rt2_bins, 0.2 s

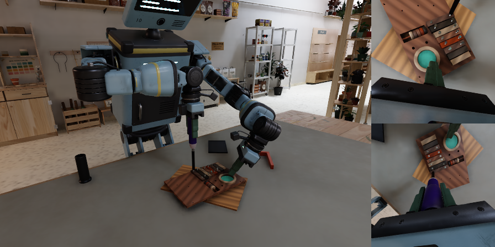R 421 -29 193, 1 0 -100, 98 -19 1, 35. L 533 72 44, -34 -41 -84, -76 64 0, 0. Base. Camera 1022 -445 472, -80 51 -31, 55 83 -3

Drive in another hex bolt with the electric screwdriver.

0 128 128 128 128 128 128 208 128 128 128 128 128 128 255 128 128 128
